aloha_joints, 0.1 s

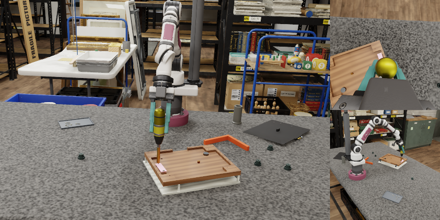R joints 3 32 93 -8 32 -7, 540 -28 174, 46 -3 -89, -6 -100 0, 37. Camera 1596 27 608, -94 -3 -33, -5 100 4
[0.052, 0.564, 1.624, -0.141, 0.567, -0.129, 0.46]

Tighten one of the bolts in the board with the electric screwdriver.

[0.049, 0.564, 1.622, -0.149, 0.573, -0.124, 0.01]
